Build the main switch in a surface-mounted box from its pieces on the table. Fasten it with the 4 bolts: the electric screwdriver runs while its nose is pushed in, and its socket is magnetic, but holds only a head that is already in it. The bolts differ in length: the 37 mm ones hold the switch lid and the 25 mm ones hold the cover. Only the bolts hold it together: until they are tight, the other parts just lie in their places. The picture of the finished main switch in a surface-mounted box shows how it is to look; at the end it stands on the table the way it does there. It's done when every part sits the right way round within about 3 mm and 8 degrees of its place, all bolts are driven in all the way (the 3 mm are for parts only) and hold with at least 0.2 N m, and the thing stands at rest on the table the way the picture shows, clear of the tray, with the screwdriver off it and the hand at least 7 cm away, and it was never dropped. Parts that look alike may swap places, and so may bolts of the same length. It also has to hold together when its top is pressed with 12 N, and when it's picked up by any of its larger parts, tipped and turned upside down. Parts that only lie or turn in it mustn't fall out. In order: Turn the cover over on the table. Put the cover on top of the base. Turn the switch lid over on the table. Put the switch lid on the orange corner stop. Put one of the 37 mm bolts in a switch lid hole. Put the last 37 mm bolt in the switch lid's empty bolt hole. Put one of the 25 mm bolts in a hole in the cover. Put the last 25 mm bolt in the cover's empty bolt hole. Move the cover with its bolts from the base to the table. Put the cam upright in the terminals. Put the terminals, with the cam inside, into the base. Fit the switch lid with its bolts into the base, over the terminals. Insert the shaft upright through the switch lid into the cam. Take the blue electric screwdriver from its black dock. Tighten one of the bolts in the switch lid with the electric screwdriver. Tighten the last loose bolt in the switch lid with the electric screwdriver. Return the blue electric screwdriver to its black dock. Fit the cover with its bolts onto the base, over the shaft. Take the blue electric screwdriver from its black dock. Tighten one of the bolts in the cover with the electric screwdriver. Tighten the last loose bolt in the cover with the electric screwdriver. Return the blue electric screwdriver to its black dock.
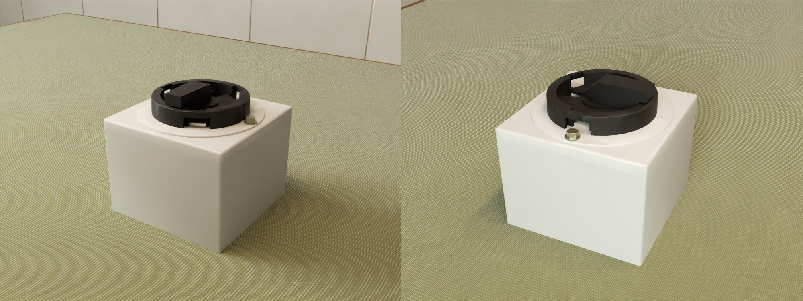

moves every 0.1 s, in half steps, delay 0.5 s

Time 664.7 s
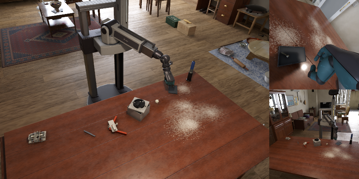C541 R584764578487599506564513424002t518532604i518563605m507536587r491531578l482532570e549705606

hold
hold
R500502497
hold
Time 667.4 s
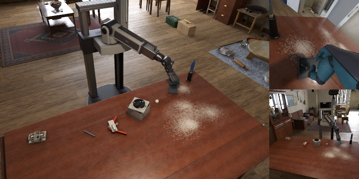C541 R595770588500598517572512431002t518532604i518563605m507536587r491531578l482532570e552711608

R498514499t500506497i501494497m500498496r500499496l502499496
Rt500501500i500499500m499501500r499500500l500501501
R500502497i500502501r500501501l500501502
Rt500497502r500501502
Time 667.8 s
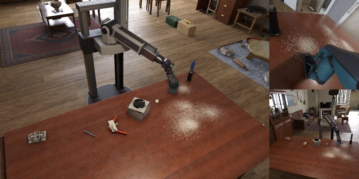C541 R596778592500598517569512428002t518532604i518563605m507536587r491531578l482532570e553718611

hold
hold
hold
R498502499
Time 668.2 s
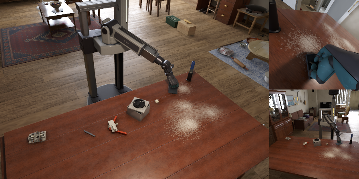C541 R596781592500599517568512428000t518535603i519561604m506536586r491531577l482532569e553720611

hold
R500504497
R500506497
R500508497
R500508500
R498508499
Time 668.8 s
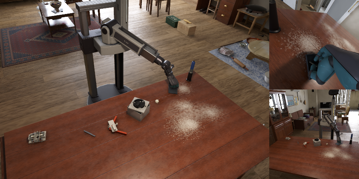C541 R596781592500599517568512428001t518533604i519562604m506537587r491532578l482532570e553720611

R498498499i499501501
hold
hold
hold
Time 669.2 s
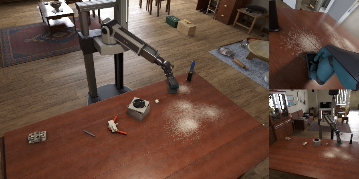C541 R597783592501599517568512428001t518533604i519561604m506537587r491532578l482532570e554722611

hold
hold
hold
Rt500502500i500498500
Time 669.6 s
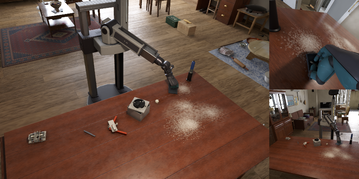C541 R596783592500599517568512428000t518534604i518561604m506537587r491532578l482532570e553721611

Rt500501500i500499500
Rt500504499i500497499m500499498r500499498l501500499
Rt500506497i501495497m501498496r500499496l501499496
Rt500507497i501494497m501498496l502499496
Ri501495498m501498496r500499496l502499496
Rt501504499i501497499m500498496r500499496l502500496
R500502497t500497503i500503503m499501503r500501503l500500502
Rt500496503i499504503m499501503r500501503l500500504
R498502499t499495503m500503506l499500504
Rt499498501m500501503r500500502l499500503
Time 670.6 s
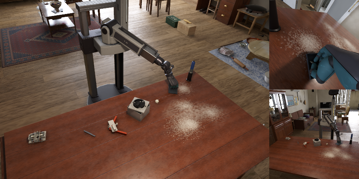C541 R596783592500599517568512428000t518540601i519556602m507535583r492531575l483531566e553721611

Rm500501502l499501502
Rl500501503
R500502497
Rl500501501
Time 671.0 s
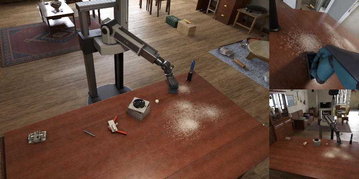C541 R596783592500599517568512428000t518538604i519558604m506535584r492531577l483531567e553722611

hold
Rt501502500i500499500
Rt500505499i500496499
hold
Rt500503500i501496499
Rt500499499i500499499r500500499
Rt501501498i501497498m500499498r500499497l501500498
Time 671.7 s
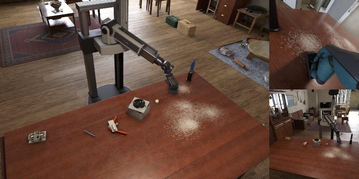C541 R596783592501599517568512428000t517537604i519558604m506536586r492531579l482532570e553722611

Rm500498496r500499496l501499496
Rt501504498i501497498m500498496r500499496
Rm500498496r500499496l501499496
Rm500499496r500499496l501499497
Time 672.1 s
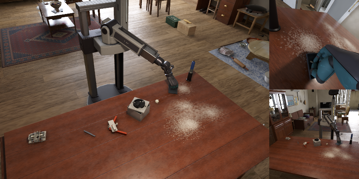C541 R596783592500599517568512428000t517540604i520555603m506536586r492531579l482532570e553722611

Rr500499496l501500497
Ri500498500m500500497r500499496
Rm500500497r500500497
Rr500500497
